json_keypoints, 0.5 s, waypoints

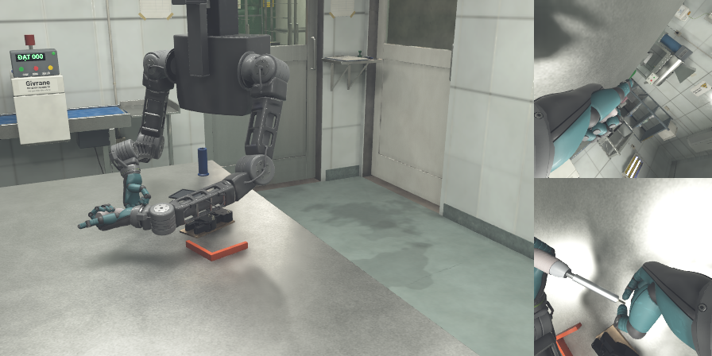R 405 13 66, 7 94 -33, 29 -34 -89, 3, tips 18 33 107, 18 60 108, 6 43 74, -10 41 66. L 615 4 153, 23 -75 63, -38 52 76, 0, tips 67 -94 80, 21 -34 69, 5 -30 59, -11 -29 56. Base. Camera 1580 1296 700, -78 -54 -30, -57 82 -1
{"right": {"points": [396.8, -99.6, 105.9, 401.5, 17.2, 76.5, 408.4, 9.3, 55.5], "thumb": [17.6, 33.4, 106.5], "index": [18.0, 60.3, 108.2], "middle": [6.2, 43.4, 73.8], "ring": [-9.8, 40.6, 66.0]}, "left": {"points": [587.5, 93.4, 77.9, 611.1, 9.0, 160.5, 618.7, -1.4, 145.3], "thumb": [67.1, -93.8, 79.6], "index": [21.2, -33.8, 69.5], "middle": [4.8, -30.1, 59.4], "ring": [-11.3, -28.9, 55.7]}, "base": [0.0, 0.0, 0.000]}

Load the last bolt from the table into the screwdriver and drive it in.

{"right": {"points": [397.2, -99.7, 105.9, 401.8, 17.2, 76.6, 408.8, 9.2, 55.3], "thumb": [17.6, 33.9, 106.6], "index": [17.7, 60.4, 108.3], "middle": [6.1, 43.8, 73.6], "ring": [-9.9, 40.4, 65.7]}, "left": {"points": [599.9, 96.2, 81.7, 623.9, 11.6, 164.1, 631.4, 1.2, 148.7], "thumb": [65.1, -95.5, 79.9], "index": [21.4, -35.3, 65.4], "middle": [4.8, -33.5, 56.7], "ring": [-11.5, -31.1, 53.1]}}
